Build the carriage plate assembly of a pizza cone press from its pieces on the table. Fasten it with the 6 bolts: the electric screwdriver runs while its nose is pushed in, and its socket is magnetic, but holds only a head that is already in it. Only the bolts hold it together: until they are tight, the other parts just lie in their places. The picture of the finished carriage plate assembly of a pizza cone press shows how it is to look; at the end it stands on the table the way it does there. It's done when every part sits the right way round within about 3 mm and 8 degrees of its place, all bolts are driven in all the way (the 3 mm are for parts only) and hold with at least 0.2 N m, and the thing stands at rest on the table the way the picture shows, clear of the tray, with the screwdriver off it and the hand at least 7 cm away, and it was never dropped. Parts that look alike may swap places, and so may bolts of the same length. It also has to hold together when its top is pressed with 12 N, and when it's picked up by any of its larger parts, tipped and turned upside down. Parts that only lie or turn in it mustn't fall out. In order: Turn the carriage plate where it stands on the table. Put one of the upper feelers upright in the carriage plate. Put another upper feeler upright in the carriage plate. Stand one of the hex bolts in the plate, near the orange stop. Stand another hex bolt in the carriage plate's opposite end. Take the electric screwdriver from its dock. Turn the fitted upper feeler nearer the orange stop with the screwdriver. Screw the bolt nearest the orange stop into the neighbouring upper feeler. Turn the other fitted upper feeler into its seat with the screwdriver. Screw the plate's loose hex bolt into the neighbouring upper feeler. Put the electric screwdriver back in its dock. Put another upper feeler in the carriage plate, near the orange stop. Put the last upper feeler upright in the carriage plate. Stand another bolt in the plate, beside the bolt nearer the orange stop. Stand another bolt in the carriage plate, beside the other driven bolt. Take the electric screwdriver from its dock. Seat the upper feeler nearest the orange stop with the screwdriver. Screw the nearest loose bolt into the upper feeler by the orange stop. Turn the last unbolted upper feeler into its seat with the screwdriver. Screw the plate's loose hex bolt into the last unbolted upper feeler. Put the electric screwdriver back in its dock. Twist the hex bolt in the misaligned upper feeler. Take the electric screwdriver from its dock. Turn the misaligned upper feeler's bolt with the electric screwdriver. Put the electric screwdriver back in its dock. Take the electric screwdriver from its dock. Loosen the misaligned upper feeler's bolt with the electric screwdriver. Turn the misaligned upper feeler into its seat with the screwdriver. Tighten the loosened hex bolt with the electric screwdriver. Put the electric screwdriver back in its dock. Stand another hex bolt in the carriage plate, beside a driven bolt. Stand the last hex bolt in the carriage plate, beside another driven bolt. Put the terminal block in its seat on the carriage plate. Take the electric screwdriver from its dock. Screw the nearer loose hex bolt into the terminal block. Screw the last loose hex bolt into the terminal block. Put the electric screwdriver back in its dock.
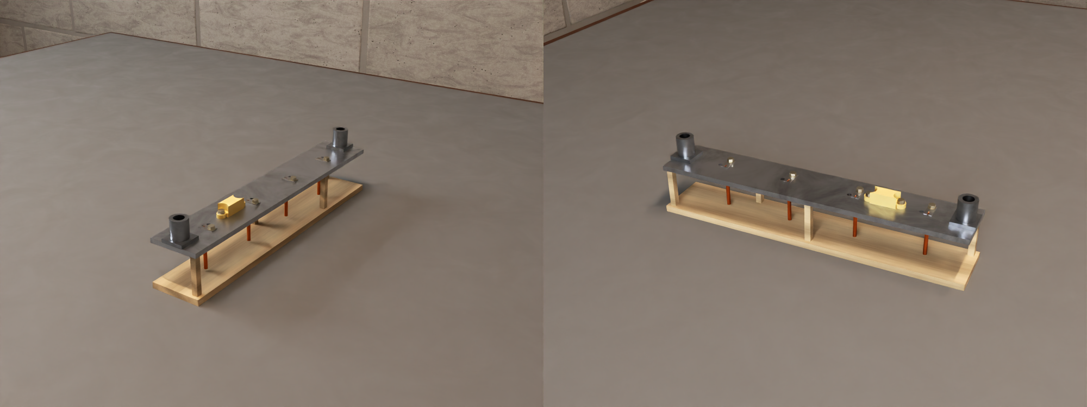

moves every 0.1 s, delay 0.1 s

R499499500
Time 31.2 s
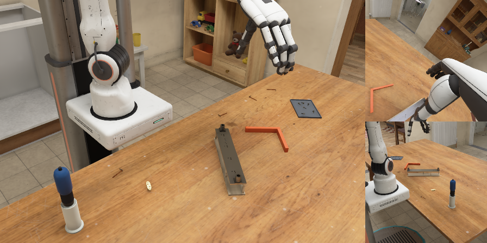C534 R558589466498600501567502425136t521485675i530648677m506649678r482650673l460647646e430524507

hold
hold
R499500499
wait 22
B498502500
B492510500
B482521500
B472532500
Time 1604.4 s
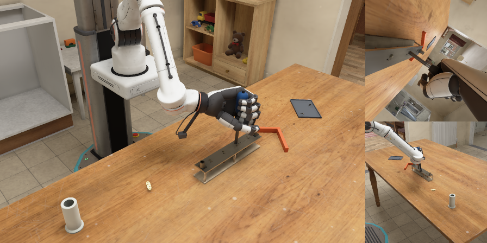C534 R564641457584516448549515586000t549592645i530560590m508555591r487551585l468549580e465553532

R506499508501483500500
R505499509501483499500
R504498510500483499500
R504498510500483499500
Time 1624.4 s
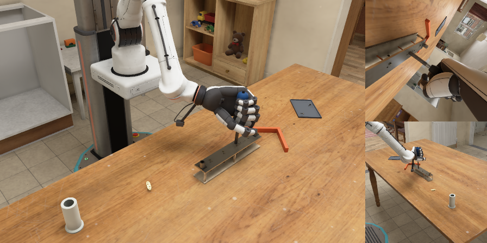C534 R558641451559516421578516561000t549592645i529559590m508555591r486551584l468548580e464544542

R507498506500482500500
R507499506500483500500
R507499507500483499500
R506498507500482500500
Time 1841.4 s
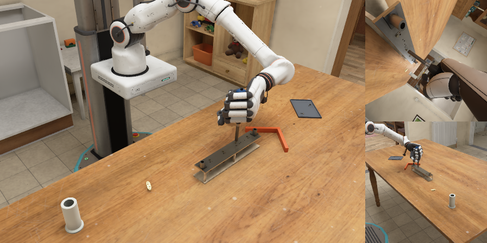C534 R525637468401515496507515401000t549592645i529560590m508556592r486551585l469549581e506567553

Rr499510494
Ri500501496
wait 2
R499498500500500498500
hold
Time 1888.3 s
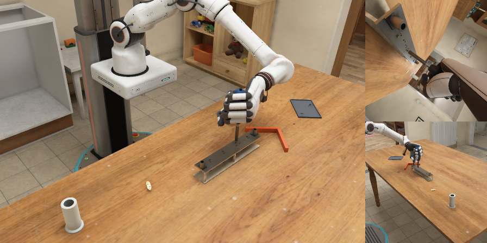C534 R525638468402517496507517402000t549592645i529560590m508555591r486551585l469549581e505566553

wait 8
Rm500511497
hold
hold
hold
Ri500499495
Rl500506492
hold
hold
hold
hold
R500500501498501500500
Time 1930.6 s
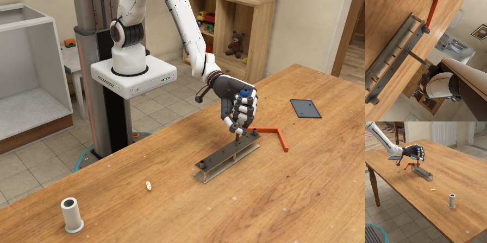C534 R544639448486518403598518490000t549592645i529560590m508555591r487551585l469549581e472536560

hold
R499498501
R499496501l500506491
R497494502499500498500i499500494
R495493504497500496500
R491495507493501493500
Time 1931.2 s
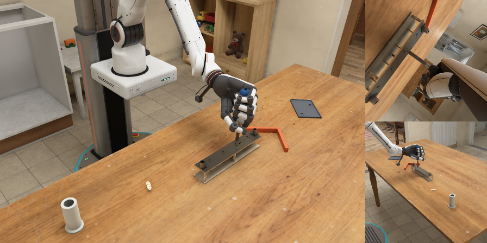C534 R544637449486517402598517489000t549592645i529560590m508555591r487551585l469548581e472536560

R488496509490501491500
R486498510489501490500
R485497510488501489500r498511496
R487499510490501490500
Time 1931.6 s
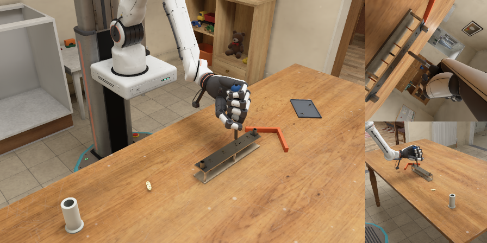C534 R540635452487508401599505488000t549592645i529559590m508555591r487551585l468548581e474537558

R490500508491501492500
R494501504494502495500
R497503501497502498500
R498502500i500500495
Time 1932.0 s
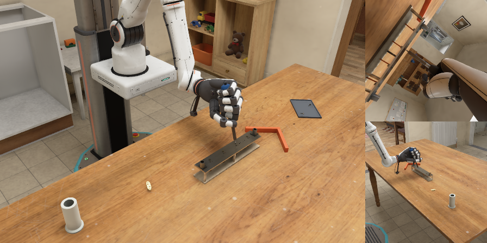C534 R535635455487496401599489488000t549592645i529559590m508555591r486551585l468548581e478542554

hold
R499499501
hold
hold
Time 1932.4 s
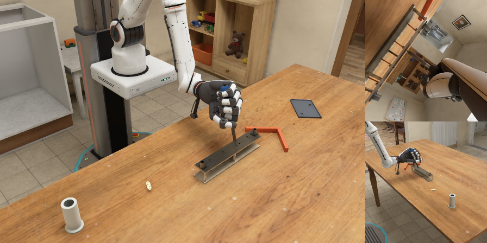C534 R534635455486494401598488487000t549592645i529559590m508555591r486551585l468548581e479543552

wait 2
R499500500
hold
R498500501
hold
R498499502i499501495
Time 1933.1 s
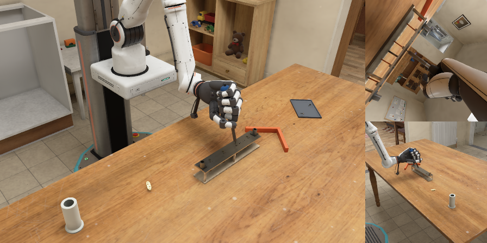C534 R534636456486494401598488486000t549592645i529559590m508555591r486551585l468548581e479543553

hold
R498499502
hold
Rl501507491
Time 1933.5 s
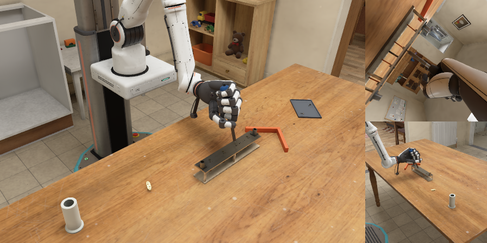C534 R534636456486494401598488486000t549592645i529560590m508555591r486551585l468548581e479543553

R498499501
hold
R498500501
hold
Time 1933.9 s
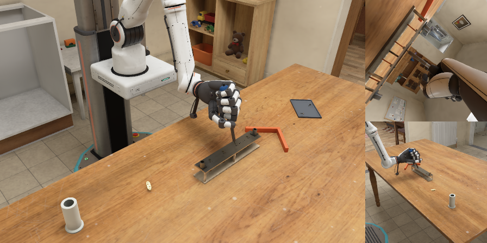C534 R534636456486494401598488486000t549592645i529560590m508555591r486551585l469549581e479543553

R499500501
R499500501
Rl500506491
hold
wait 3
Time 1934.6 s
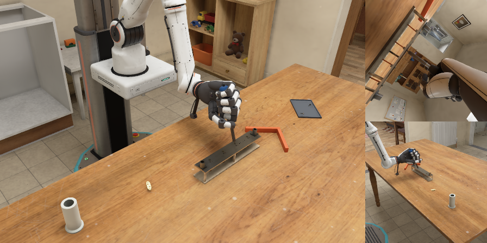C534 R534636456485494401598488486000t549592645i529560590m508555591r486551585l468548581e479544552

R502499498503499503500i500500494
R505499495506499506500
R506499493508500507500
R507499493509500507500
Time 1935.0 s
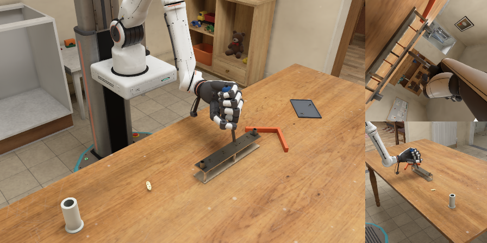C534 R535637455486497401599492486000t549592645i529560590m508555591r486551585l468548581e478542554

R507499493509499507500
R507499493509498507500
R507500493509499507500
R507500493509499506500
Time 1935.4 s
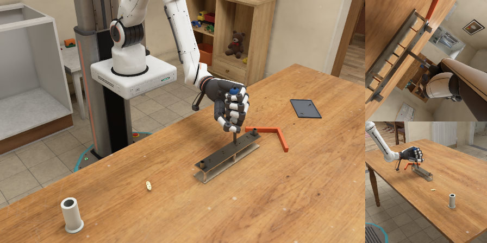C534 R539638451485507401599506485000t549592645i529559590m508555591r486551585l468548581e475539557

R507501493509499506500
R506501493508499506500
R503499496506499504500
hold
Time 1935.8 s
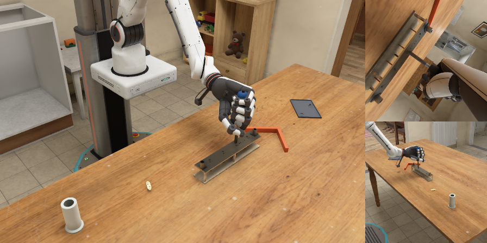C534 R542640448484517403598517487000t549592645i529559590m508555591r486551585l468548581e473537559

R499499501
hold
R499500501
R499500501
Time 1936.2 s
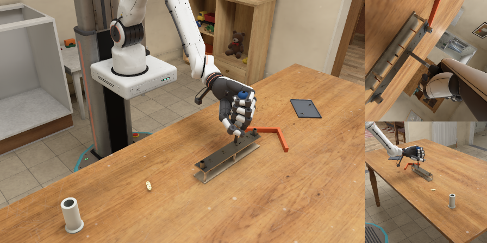C534 R542640448484517403598517487000t549592645i529559590m508555591r486551585l468548581e473537559

Ri499500495
hold
hold
hold
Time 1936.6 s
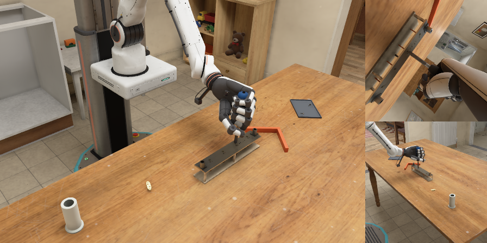C534 R542640448484518403598517487000t549592645i529559590m508555591r486551585l468548581e473537559

Rl501507491
hold
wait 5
Rl500507491
hold
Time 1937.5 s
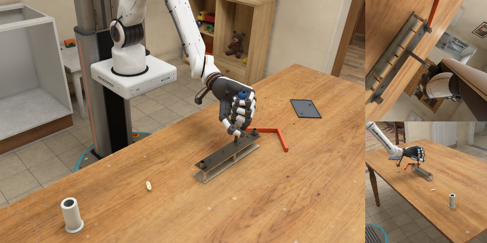C534 R542640448484518403598517487000t549592645i529559590m508555591r486551585l469549581e473537559

hold
hold
Ri500500494
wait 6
Rr499511497
Ri500501495
hold
hold
hold
Rr498511496
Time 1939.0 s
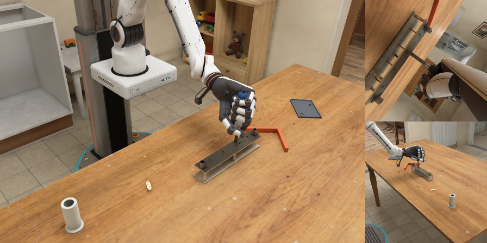C534 R542640448484518403598517487000t549592645i529560590m508555592r486551585l469549581e473537559

hold
Ri499500494
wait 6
Rl500506492
hold
hold
hold
hold
Rl500506491
hold
hold
hold
Rr498510496
hold
hold
hold
hold
hold
Rl501507491
hold
hold
hold
hold
Rr499510496
hold
hold
hold
hold
R499500501
R500501500500498501500
R500502499500497501500
